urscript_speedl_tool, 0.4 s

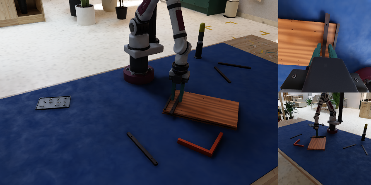R 174 605 927, 0 100 0, -93 0 37, 24. Camera 653, 0 53 85, 100 -1 0

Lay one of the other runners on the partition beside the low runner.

speedl(in_tool([0.001, -0.001, 0.034, 0.00, 0.00, 0.02]), a=5)
rq_move(178)
